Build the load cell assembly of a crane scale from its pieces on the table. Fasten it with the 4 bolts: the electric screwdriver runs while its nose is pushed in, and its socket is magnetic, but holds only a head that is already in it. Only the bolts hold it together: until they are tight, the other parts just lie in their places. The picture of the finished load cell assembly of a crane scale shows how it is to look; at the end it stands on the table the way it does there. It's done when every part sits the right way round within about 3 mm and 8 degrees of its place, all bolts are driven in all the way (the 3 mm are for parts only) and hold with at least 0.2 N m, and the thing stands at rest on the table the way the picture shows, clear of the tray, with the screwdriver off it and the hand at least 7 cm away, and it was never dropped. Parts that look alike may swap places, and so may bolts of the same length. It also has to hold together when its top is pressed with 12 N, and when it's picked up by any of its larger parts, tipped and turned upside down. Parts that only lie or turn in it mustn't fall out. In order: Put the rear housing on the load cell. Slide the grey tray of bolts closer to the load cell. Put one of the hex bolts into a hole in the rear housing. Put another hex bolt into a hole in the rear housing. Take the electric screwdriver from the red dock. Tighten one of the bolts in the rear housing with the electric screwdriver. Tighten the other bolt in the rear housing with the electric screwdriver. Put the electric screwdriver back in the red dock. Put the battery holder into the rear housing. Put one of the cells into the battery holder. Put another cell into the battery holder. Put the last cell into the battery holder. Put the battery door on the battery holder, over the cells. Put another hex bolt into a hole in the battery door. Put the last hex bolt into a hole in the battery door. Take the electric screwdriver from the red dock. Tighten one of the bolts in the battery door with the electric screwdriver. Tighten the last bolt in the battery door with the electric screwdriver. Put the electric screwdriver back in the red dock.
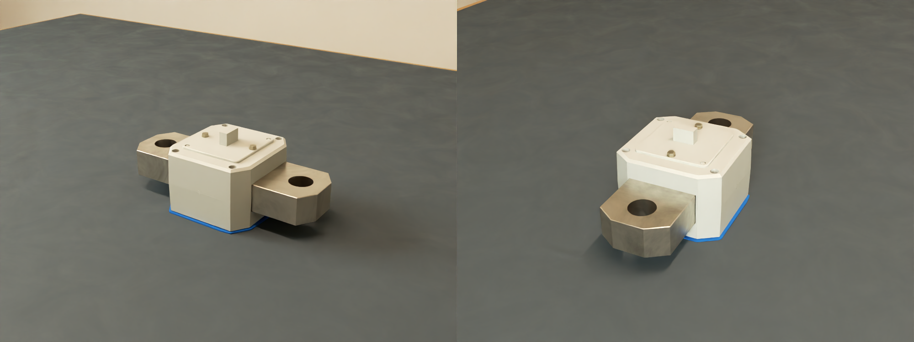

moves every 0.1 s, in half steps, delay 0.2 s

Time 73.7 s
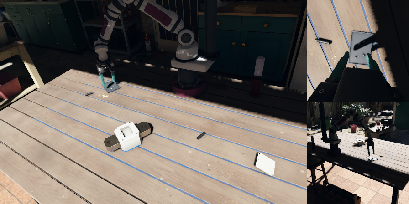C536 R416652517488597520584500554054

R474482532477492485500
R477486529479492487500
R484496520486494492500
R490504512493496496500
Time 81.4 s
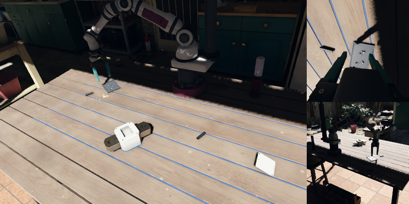C536 R410648525500600499584500555063

R507502490500538500500
R508502488500538500496
R506500487500538500500
R505500489500540500497
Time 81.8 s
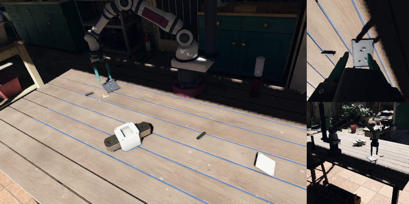C536 R411649523500600500595500532048

R505500489500540500500
R506498487498538499497
R506498487498538499500
R506500487500538500497
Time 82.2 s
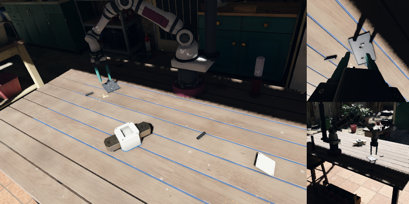C536 R412649520500600500600500504042

R506502487500538500500
R506502487500538500496
R506500487500538500500
R506500487500538500497
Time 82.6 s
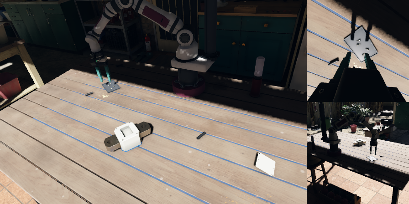C536 R413649518500600500597500476035

R507500485500538500500
R508502486500540500497
R508502488500540500500
R505504489498538499497
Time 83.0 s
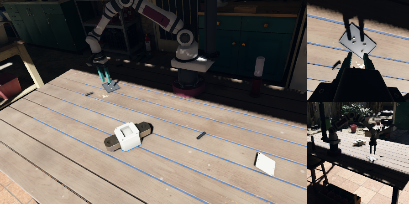C536 R415649515500600500586500450029

R505512489498532499500
R507520492500526500500
R506524493500516500500
R505520497500508500500
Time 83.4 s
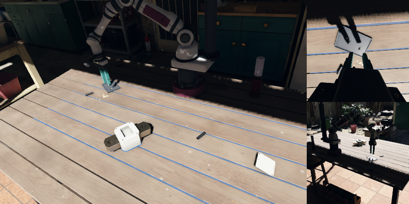C536 R416651513500600500571500429026

hold
hold
hold
hold
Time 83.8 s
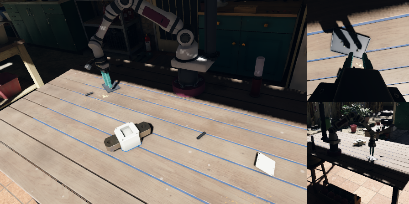C536 R417654513500600500566500425026

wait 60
R500500500500500500492
hold
hold
R500500500500500500493
hold
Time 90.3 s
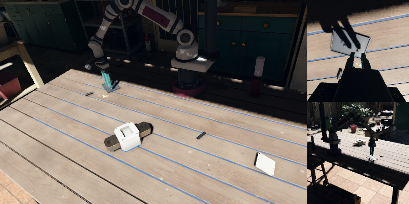C536 R417654513500600500567500425018

hold
R500504500
R498516499500504500500
R496528499500506500500
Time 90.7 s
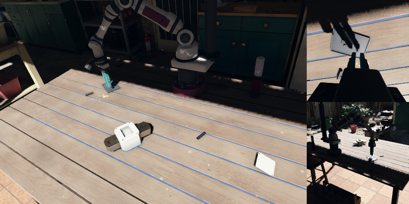C536 R417654513500600500567500425011

R498530499500506500500
R500522500
R500510500
R500504500
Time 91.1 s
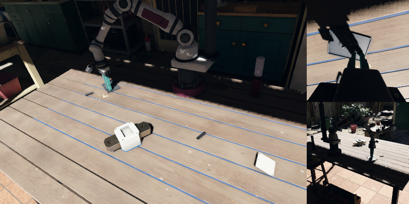C536 R417660512501600500564500423011

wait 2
R500502500500500500496
hold
R500502500500500500496
R502502501500500500497
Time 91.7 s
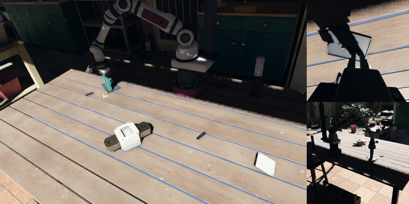C536 R417660512500600500564500423007

hold
hold
R500500500
R500488500
R500476500
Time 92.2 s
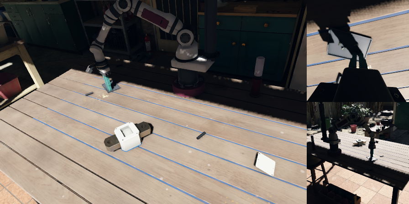C536 R417660513500600500564500423006

R500470500
R502476501
R502486501
hold
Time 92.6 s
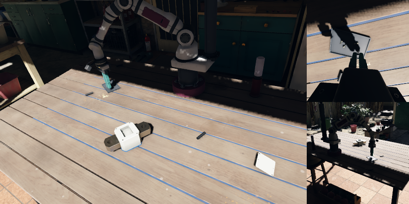C536 R417655513500600500564500423006

hold
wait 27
R502496486497494503500
R507492471493488508500
R509490463491484510500
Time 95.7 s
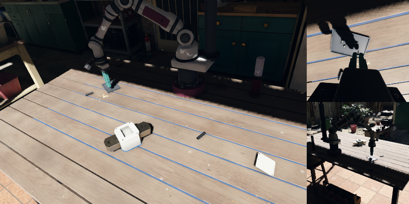C536 R417654512500600500564500423006

R510490461488482511500
R514488454486480512500
R519484445484478512500
R521482435481474513500
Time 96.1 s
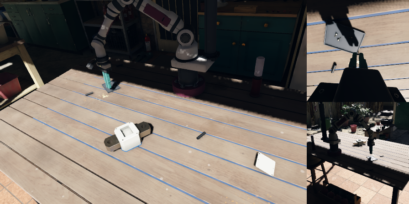C536 R419652504493599493573500431006

R523482430479472515500
R524484428479472515500
R525484430478472512500
R525484430476472510500
